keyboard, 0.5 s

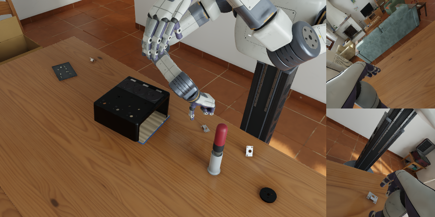R 155 773 833, 0 100 0, 91 0 41, 43, tips 15 7 124, 15 86 125, 6 44 74, -10 40 66, -21 39 60. L 1 334 618, 0 100 0, 68 0 74, 96, tips 15 12 123, 21 -106 124, 4 -106 125, -13 -107 122, -28 -104 102. Base. Camera 1611, 0 66 75, 100 0 0

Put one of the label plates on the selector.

R> d1 f4 q1 x6 thumb 0 6 0 index 0 -7 0
